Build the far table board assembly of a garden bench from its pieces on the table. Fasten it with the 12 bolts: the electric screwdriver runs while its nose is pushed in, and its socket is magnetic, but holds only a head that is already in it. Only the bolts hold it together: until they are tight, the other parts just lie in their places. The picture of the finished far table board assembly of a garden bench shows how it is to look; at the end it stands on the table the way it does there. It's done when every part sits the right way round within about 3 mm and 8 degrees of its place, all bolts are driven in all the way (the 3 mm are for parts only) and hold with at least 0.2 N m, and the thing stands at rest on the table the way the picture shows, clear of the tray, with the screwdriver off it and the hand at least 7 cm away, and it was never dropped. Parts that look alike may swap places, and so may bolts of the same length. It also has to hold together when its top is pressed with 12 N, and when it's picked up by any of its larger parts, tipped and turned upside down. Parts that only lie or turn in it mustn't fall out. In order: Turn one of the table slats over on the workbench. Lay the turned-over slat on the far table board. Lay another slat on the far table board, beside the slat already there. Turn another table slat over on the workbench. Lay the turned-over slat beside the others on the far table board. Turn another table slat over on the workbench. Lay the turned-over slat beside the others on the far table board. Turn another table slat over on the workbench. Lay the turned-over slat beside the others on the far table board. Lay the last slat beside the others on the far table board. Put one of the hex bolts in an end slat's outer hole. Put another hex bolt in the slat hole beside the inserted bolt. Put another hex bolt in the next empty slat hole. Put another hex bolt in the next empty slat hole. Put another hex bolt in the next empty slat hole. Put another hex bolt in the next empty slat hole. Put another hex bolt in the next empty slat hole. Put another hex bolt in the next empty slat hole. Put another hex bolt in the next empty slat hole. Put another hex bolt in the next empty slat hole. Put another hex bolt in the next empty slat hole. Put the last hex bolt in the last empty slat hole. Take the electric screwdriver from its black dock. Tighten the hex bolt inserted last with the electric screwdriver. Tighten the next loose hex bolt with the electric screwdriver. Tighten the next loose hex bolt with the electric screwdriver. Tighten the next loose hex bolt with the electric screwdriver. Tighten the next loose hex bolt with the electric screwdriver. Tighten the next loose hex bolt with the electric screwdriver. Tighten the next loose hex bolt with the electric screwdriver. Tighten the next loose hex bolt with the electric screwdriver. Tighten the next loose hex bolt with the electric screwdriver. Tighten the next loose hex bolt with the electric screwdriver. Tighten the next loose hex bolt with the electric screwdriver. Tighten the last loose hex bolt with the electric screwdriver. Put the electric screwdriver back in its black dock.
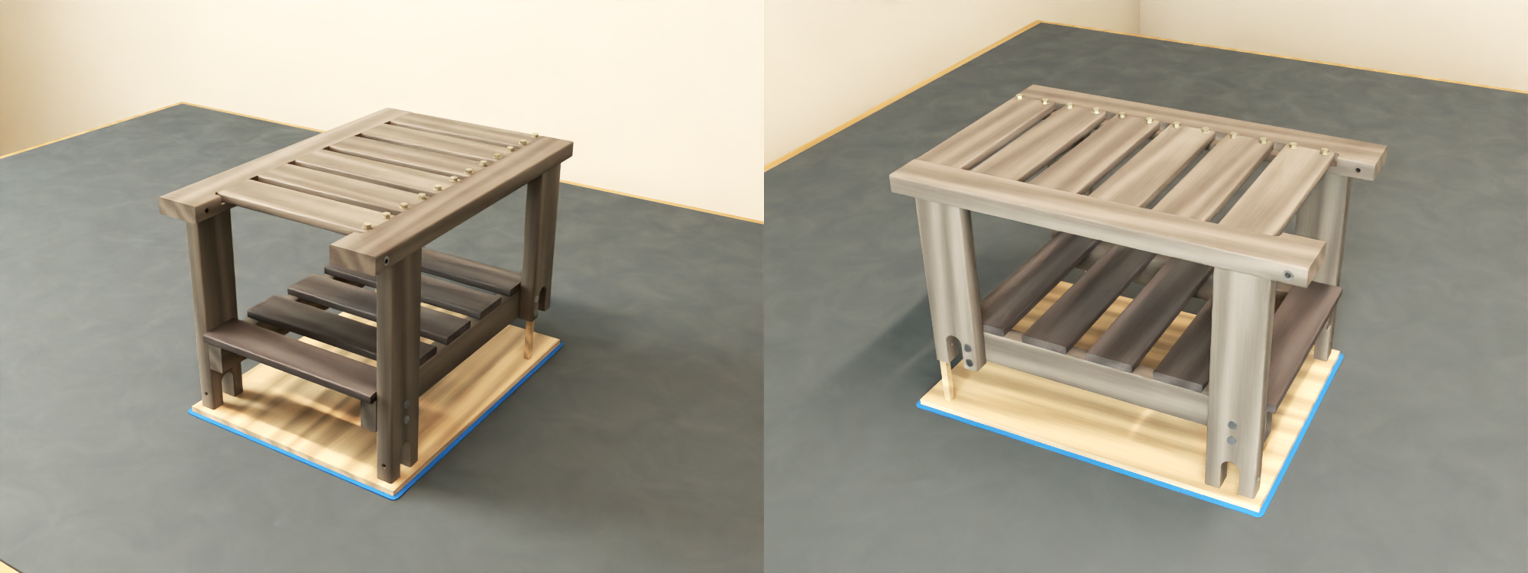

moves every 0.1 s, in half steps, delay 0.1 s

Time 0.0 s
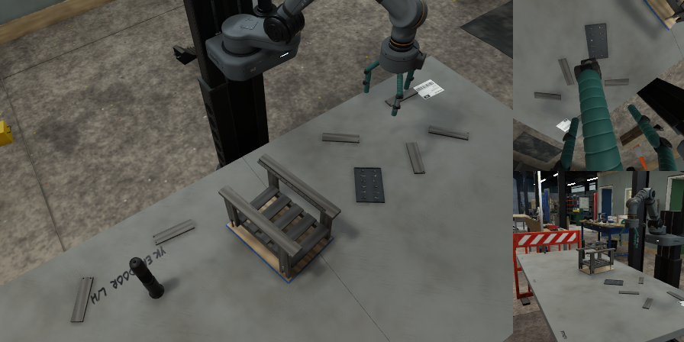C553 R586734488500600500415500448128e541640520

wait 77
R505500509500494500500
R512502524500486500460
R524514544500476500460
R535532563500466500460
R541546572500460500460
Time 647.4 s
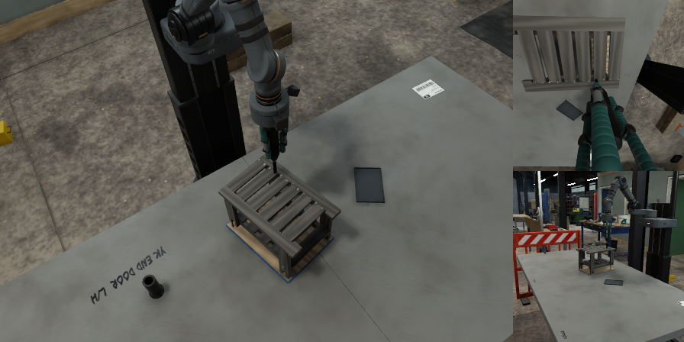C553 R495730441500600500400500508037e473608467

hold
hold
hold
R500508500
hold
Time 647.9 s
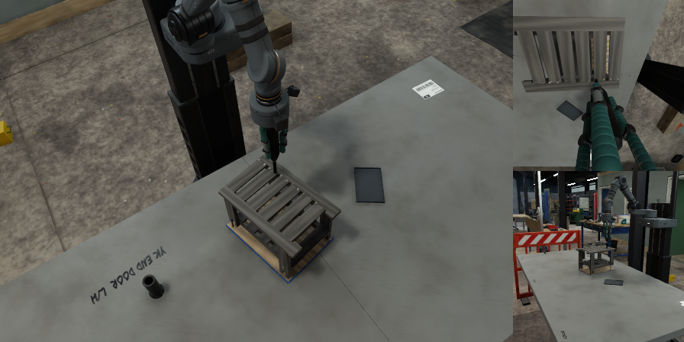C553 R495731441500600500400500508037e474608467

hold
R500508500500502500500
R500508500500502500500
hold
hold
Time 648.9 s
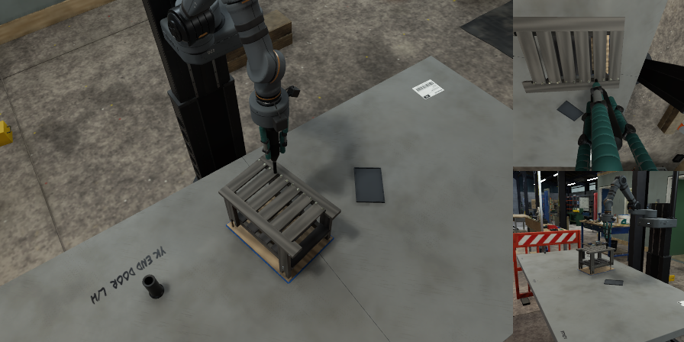C553 R495731441501600500400501509037e474608467

hold
R500508500
R501498498500500500500
hold
hold
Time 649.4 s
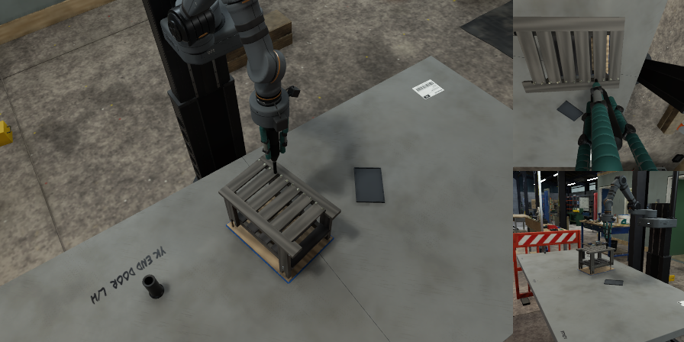C553 R495730441500600500400500508037e473608467

hold
hold
hold
hold
hold
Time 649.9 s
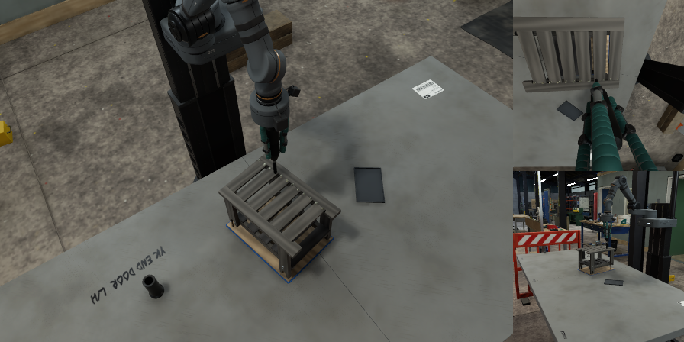C553 R495730441500600500400500508037e473608467

hold
hold
hold
hold
hold
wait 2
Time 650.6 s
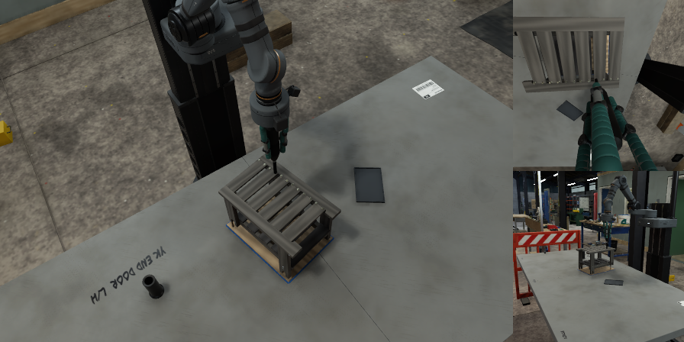C553 R495730441500600500400500508037e473608467

hold
hold
hold
hold
hold
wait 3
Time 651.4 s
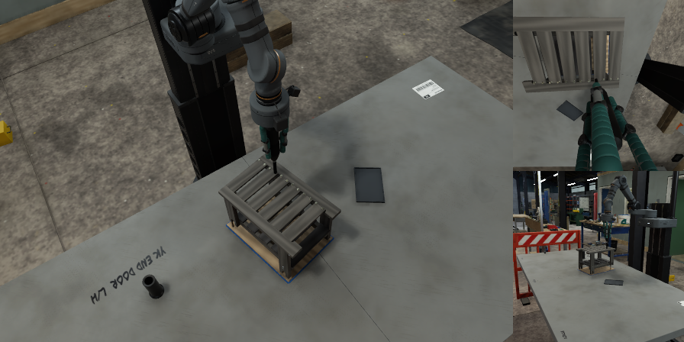C553 R495730441500600500400500509037e473608467

hold
hold
hold
hold
hold
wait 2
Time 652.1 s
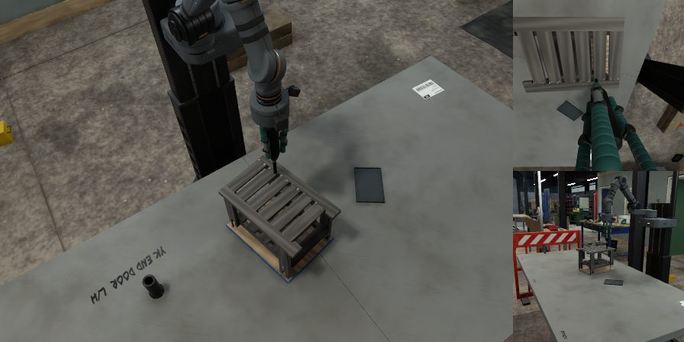C553 R495730441500600500400500509037e473608467

hold
hold
hold
hold
hold
hold
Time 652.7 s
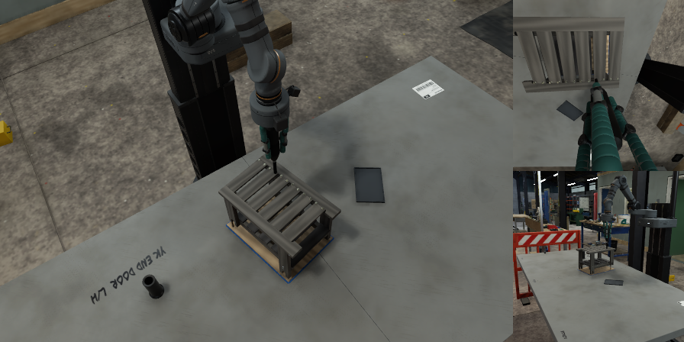C553 R495730441500600500400500509037e473608467

hold
hold
hold
hold
hold
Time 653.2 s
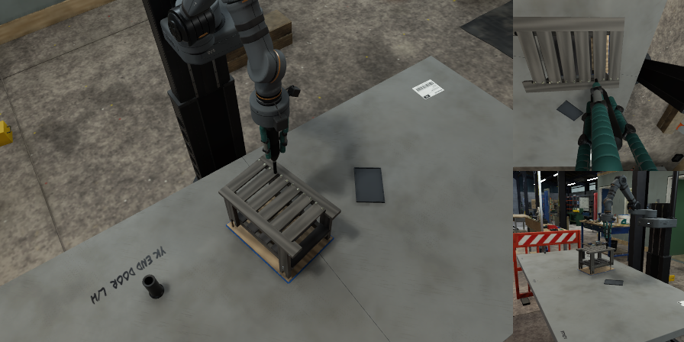C553 R495730441500600500400500509037e473608467

hold
hold
hold
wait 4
R500500500
R500492500
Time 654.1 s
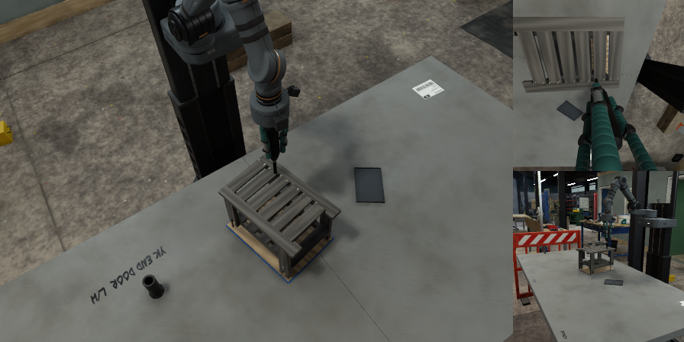C553 R495730441500600500400500509037e473608467

R501482498
R505478496
R509478492
R513488487500498500500
R518496483
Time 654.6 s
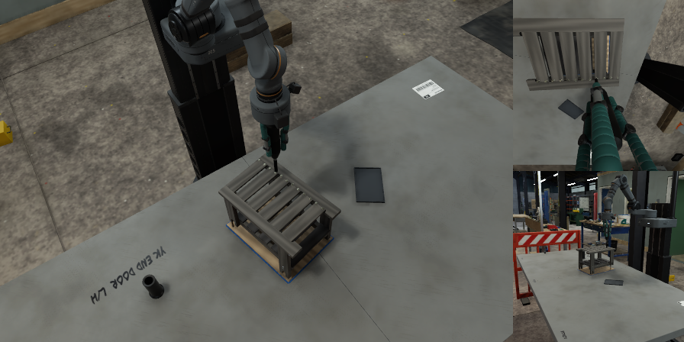C553 R496726440501600500400501508037e473607468

R517500485
R511500489
R505498496498498499500
R500496500
hold
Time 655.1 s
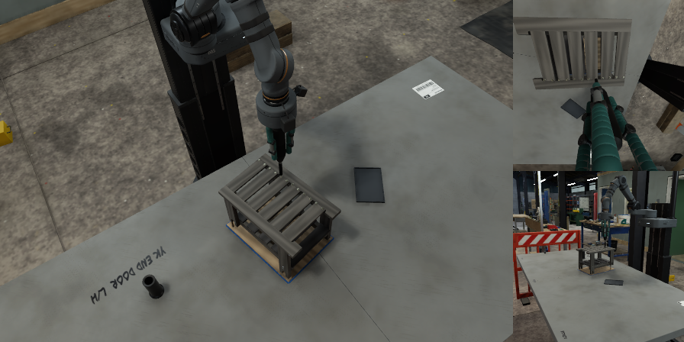C553 R499727437501600500400501507037e474608467

hold
hold
hold
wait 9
R499500502
R499504502
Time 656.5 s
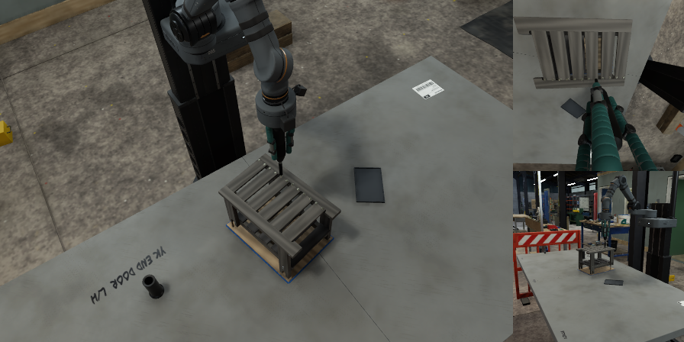C553 R499727437501600500400501507037e474608467

R499506502
R500508500
R500508500
R499508502
hold
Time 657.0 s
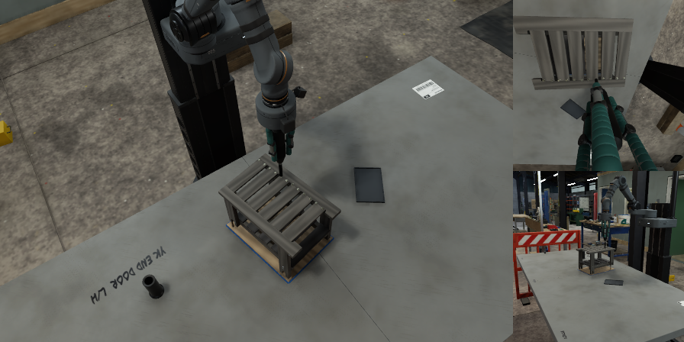C553 R499728437501600500400501507037e475609466

hold
hold
R502504501502500501500
R502506501
R500506500
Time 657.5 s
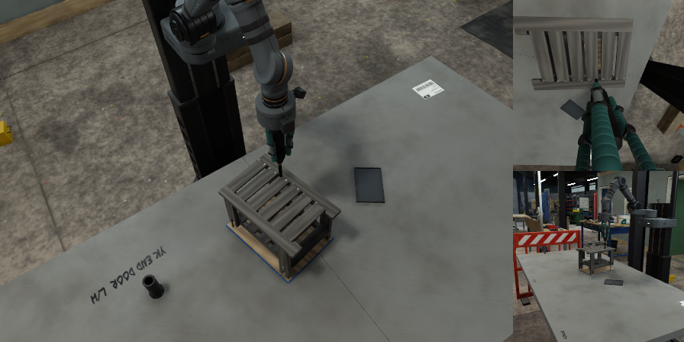C553 R499729437500600500400500507037e476609466

hold
hold
R499506502
hold
hold
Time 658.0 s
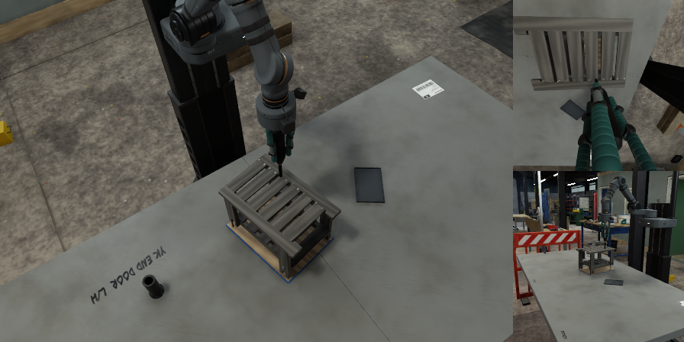C553 R499729437500600500400500507037e475609465

R500506500
hold
hold
hold
hold
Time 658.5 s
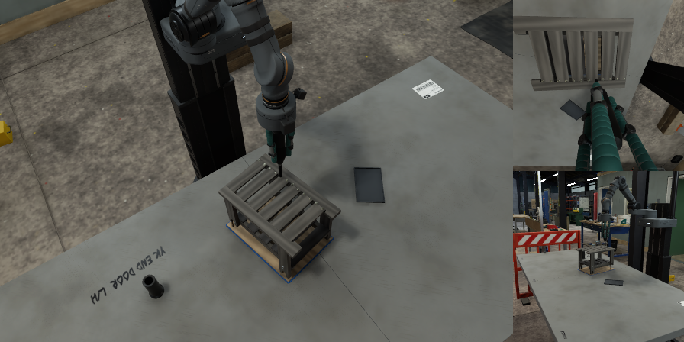C553 R499729437500600500400500507037e476610465

hold
hold
Re517496498
hold
R502506501
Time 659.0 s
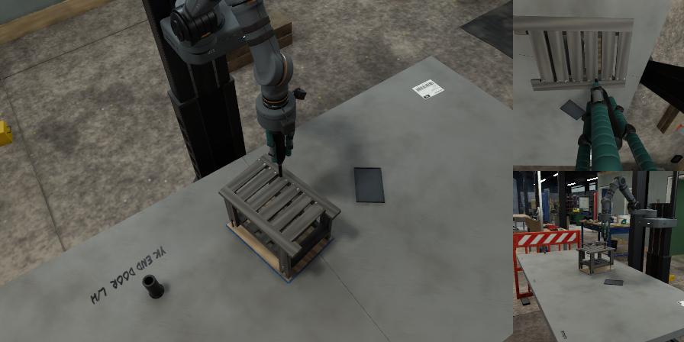C553 R499729437501600500400501507037e477609465

R502508501
R499508502
hold
hold
R500508500502502501500
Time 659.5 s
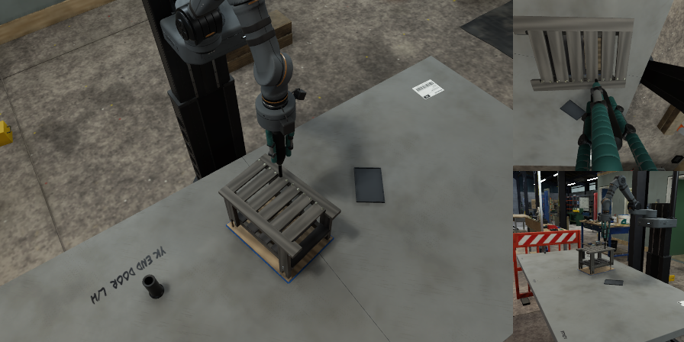C553 R499730437501600500400501507037e478609465

hold
R499508502
R499508502500500500500
hold
hold
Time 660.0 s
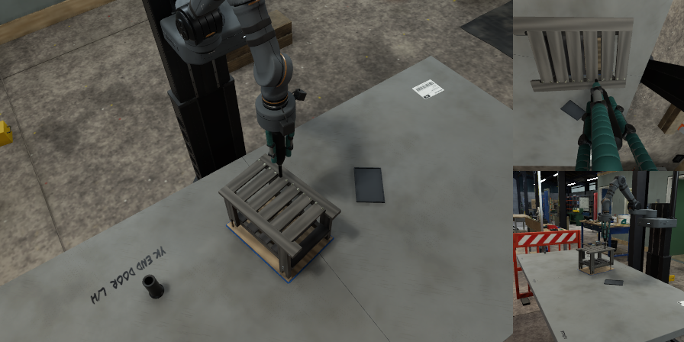C553 R499730437501600499400501508037e478609465

R500508500
hold
hold
R500510500
R500508500502502501500
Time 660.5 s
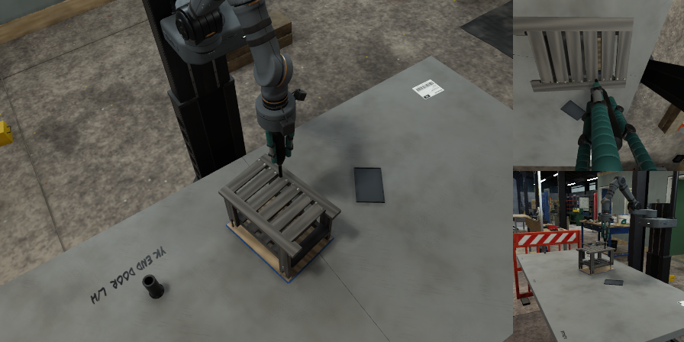C553 R499730437501600500400501508037e478609465

hold
hold
R499508502500500500500
hold
hold
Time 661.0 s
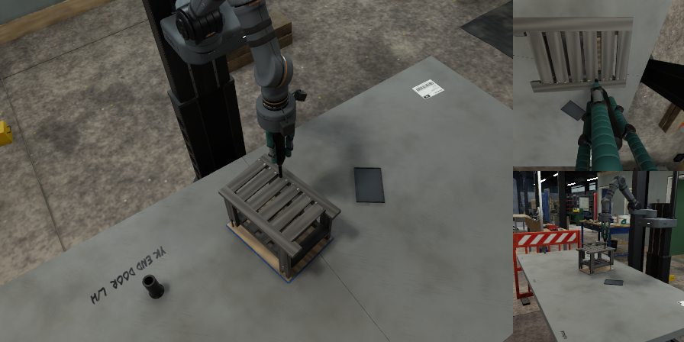C553 R499731437501600500400501509037e478609465

R502510501
hold
R500508500
hold
R500508500502502501500
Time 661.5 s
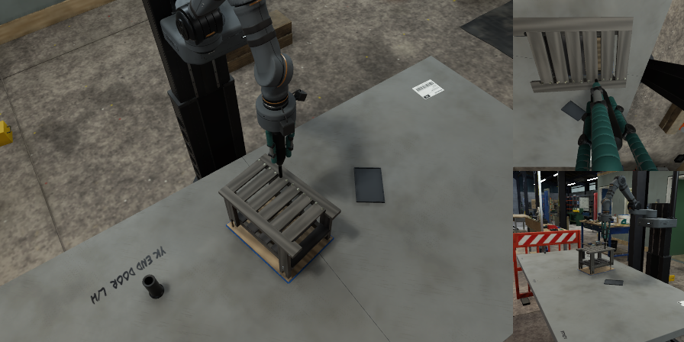C553 R499731437501600500400501509037e478609465

hold
hold
R499508502500500500500
hold
R500510500
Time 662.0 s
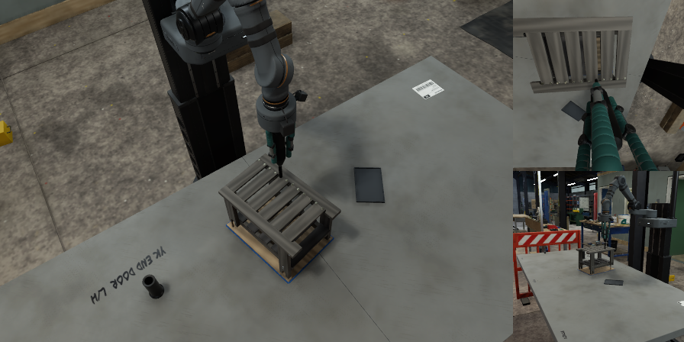C553 R499731437501600499401501510037e478609465

hold
R500508500
hold
R501498498
hold
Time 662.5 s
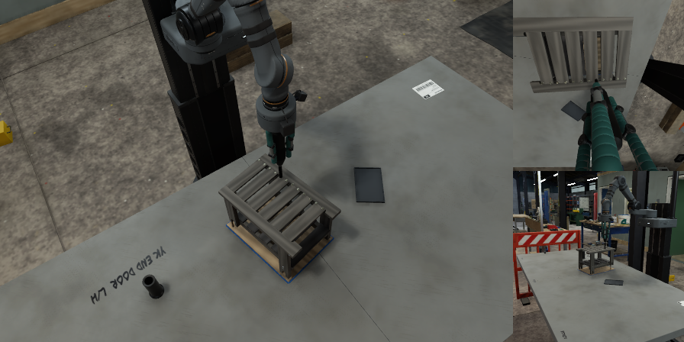C553 R499731437500600500400500510037e478609465

hold
hold
hold
hold
hold
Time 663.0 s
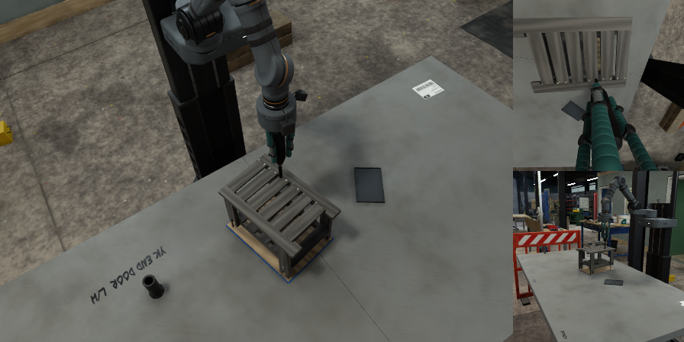C553 R499730437500600500401500510037e478609465

hold
hold
hold
hold
hold
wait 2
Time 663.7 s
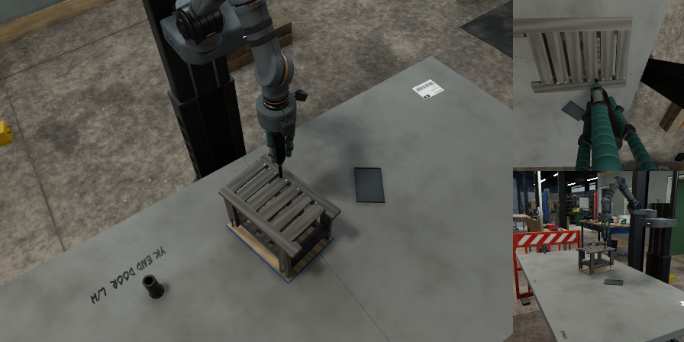C553 R499730437500600500401500510037e478609465

hold
hold
R500498500
R500488500
R501480498
R505476494500498500500
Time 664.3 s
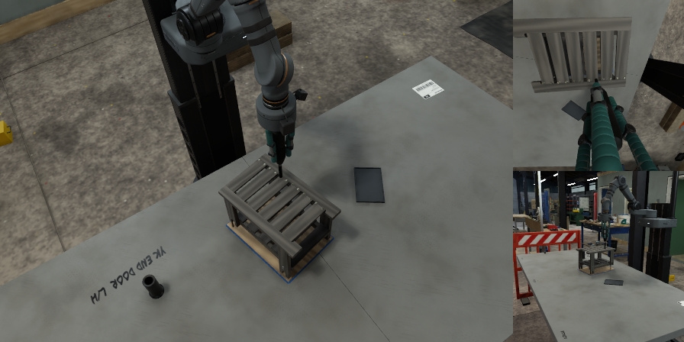C553 R499728436500600500401500510037e477608466

R509480489500496500500
R514490485500496500500
R516498482498496499500
R515500484
R507500491500498500500
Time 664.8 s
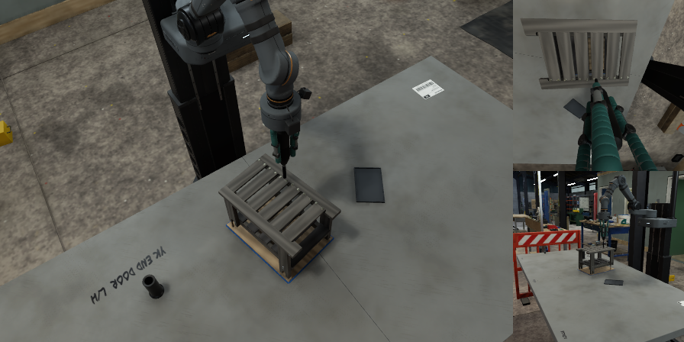C553 R503726433501600500400501507037e478609465

R502498497
hold
hold
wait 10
R500500500
R500502500
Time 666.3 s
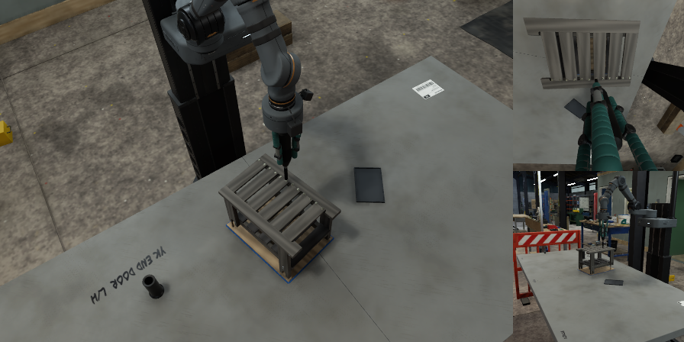C553 R503727432500600500400500506037e479610464

R500506500
R500508500
R499508502
R499506502
R500508500
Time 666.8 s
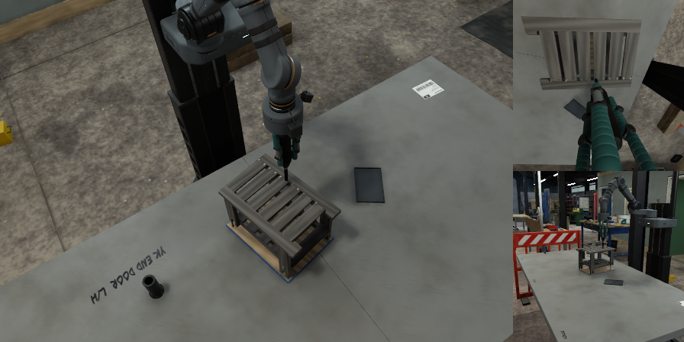C553 R503728432501600500400501507037e479611464

hold
hold
R500504500
hold
R500506500
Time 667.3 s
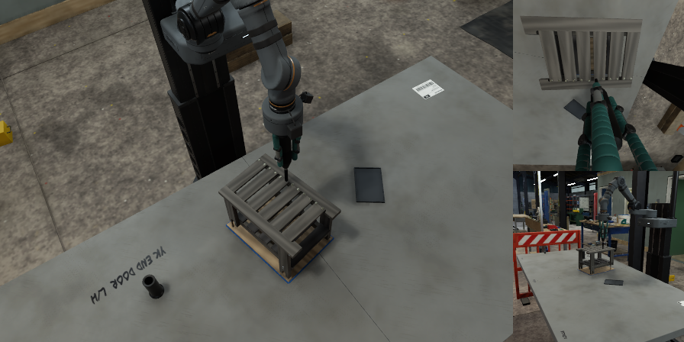C553 R503729432501600500400501507037e480611463

hold
hold
R502504501
R502506501
hold
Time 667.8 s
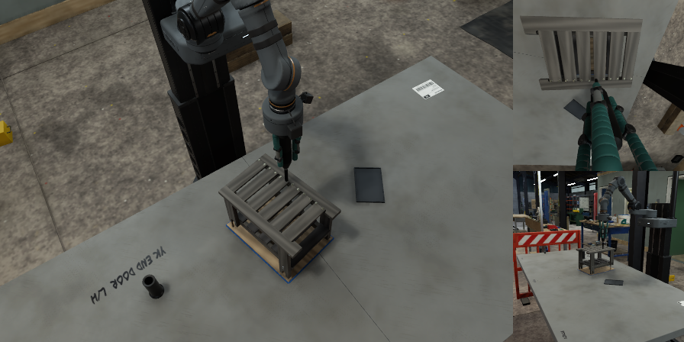C553 R503729432500600500400500507037e480611463

hold
R500506500
hold
hold
hold
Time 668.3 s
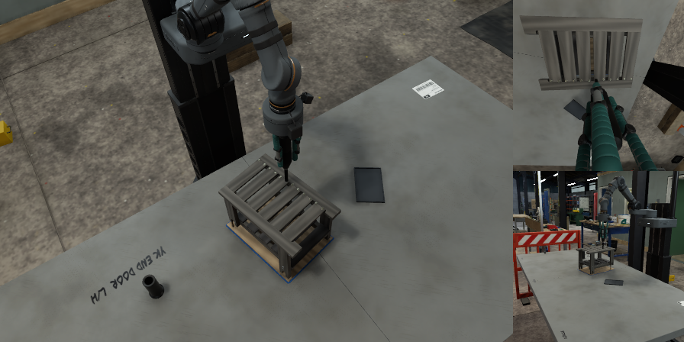C553 R503730432500600500400500507037e480611463

hold
hold
hold
hold
hold
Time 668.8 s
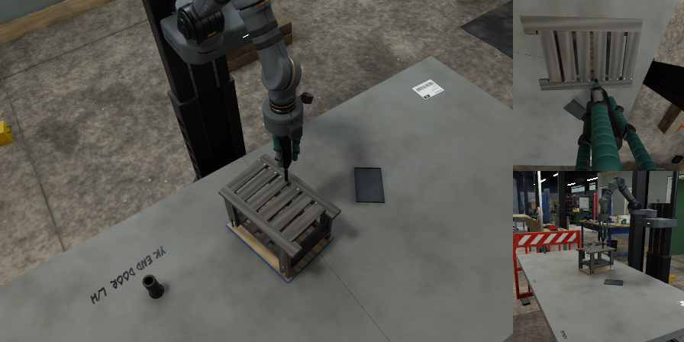C553 R503730432500600500400500507037e480611463

R500508500
hold
hold
R500506500
R500508500
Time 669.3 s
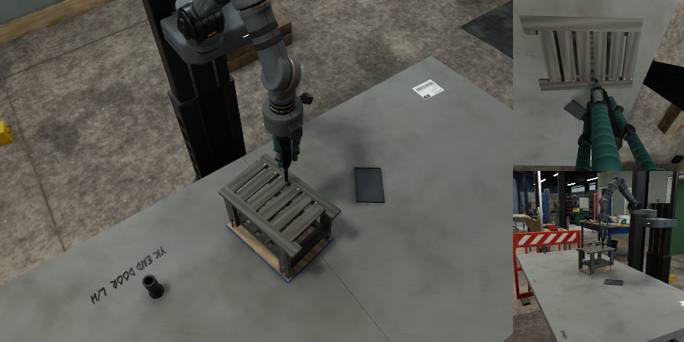C553 R503730432500600500400501507037e480611463

hold
R500508500500502500500
hold
hold
R500508500
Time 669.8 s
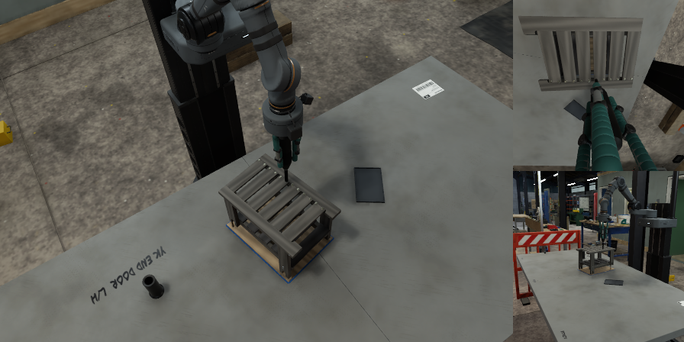C553 R503730432501600500400501507037e480612463

hold
hold
R500510500
hold
R500508500500502500500
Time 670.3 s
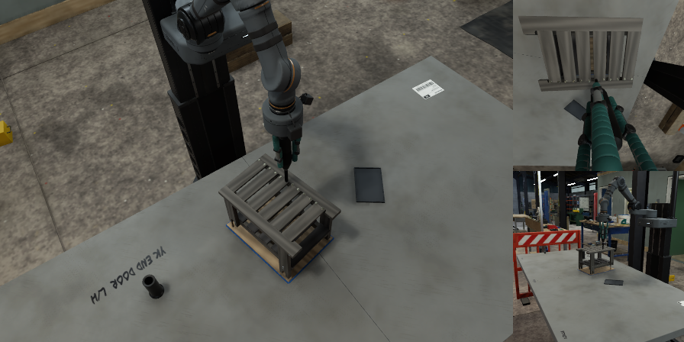C553 R503730432501600500400501507037e480612463

hold
R501508498
hold
R502510501
hold
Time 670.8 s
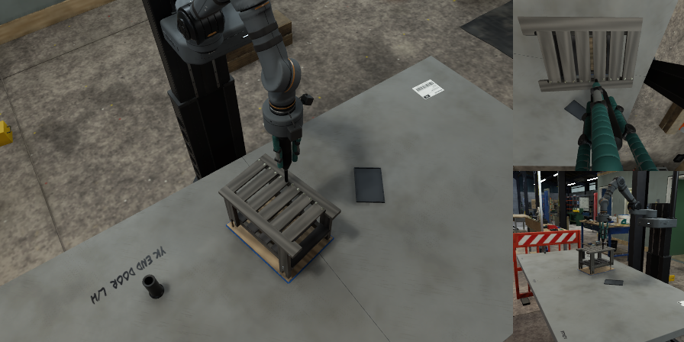C553 R503731432501600500400501508037e480612463

R500508500
R501508498
R501508498500502500500
R500510500500502500500
hold
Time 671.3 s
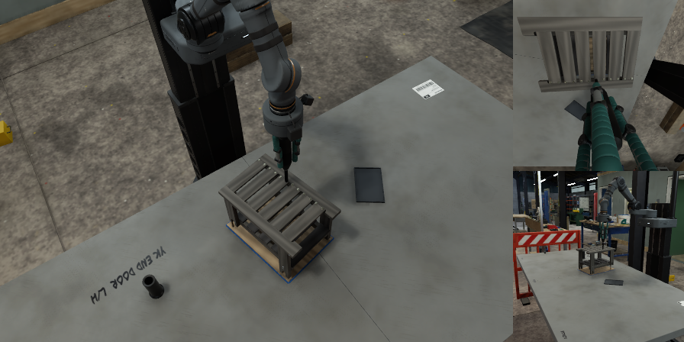C553 R503731432501600500400501509037e481612463

R500508500
hold
hold
R501510498
R500508500500502500500
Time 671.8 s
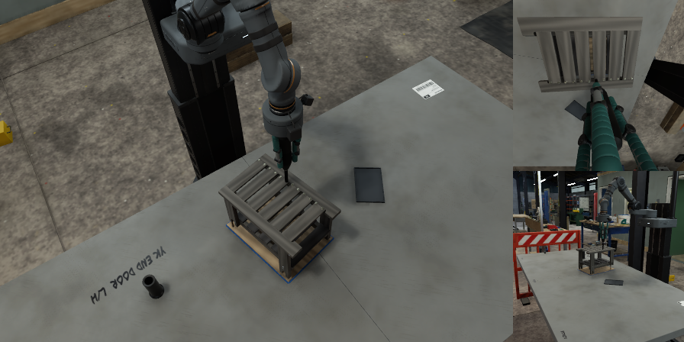C553 R503731432501600500400501509037e481612463

hold
hold
R501498498
R501498498500500500500
hold
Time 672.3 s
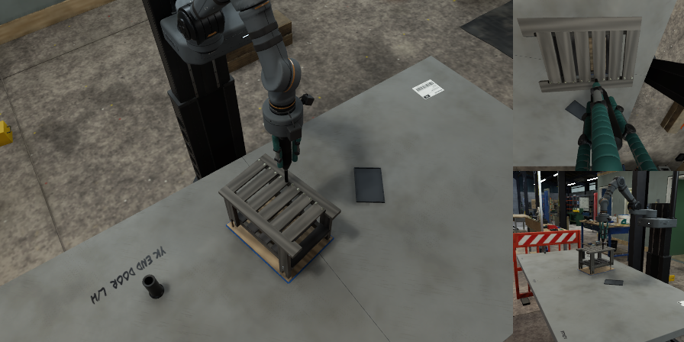C553 R503730432500600500400500510037e480612463

hold
hold
hold
hold
hold
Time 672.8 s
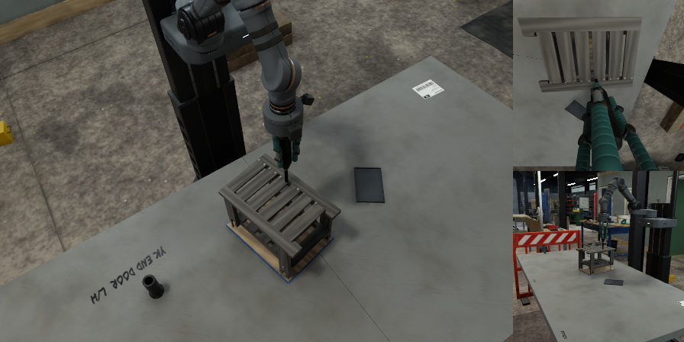C553 R503730432500600500400500510037e480612463

hold
hold
hold
hold
hold
hold
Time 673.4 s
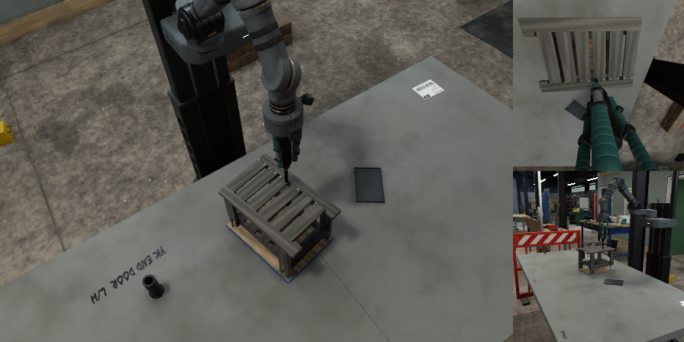C553 R503730432500600500400500510037e480612463

hold
R500500500
R500490500
R501480498
R506476495
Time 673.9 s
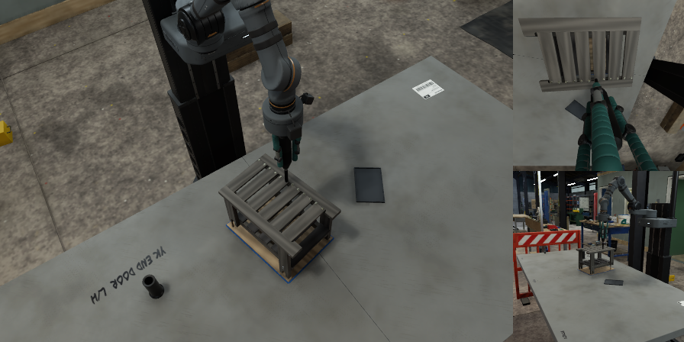C553 R503729432501600500400501509037e480610464

R510480490500498500500
R515490487500496500500
R517496485
R514500485500498500500
R509498489
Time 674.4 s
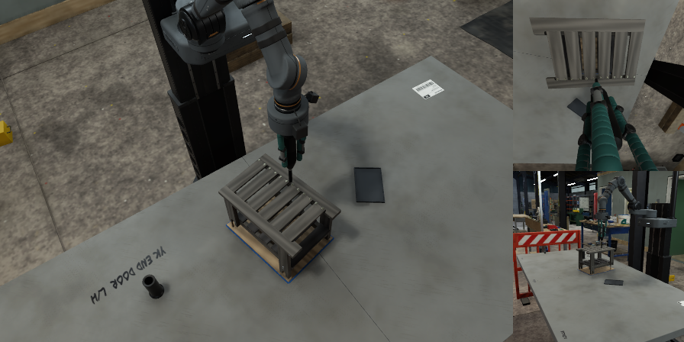C553 R507726429500600500400500507037e481612463

R504498495
hold
hold
hold
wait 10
R499502502
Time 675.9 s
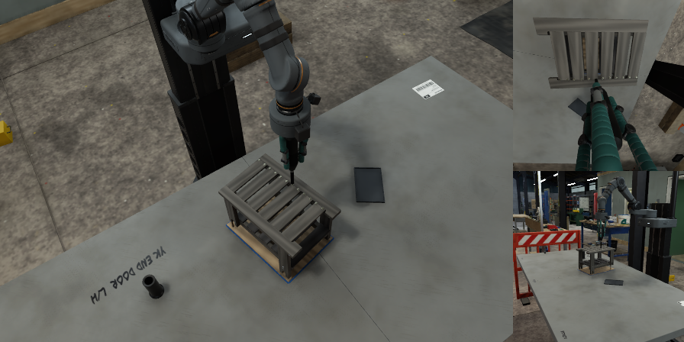C553 R508726428501600500400501507037e482612463

R499506502
R499508502
R500506500
R500506500
R500506500
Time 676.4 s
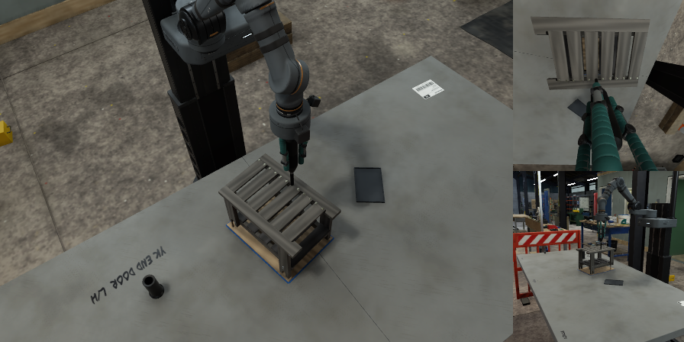C553 R507729428500600500400500507037e482613462

R500508500
hold
R500506500
hold
R500506500
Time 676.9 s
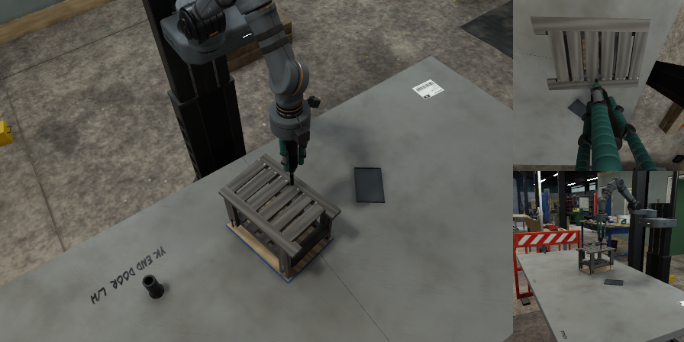C553 R507729428501600500400501507037e482613461

hold
R500506500
R500508500
hold
hold
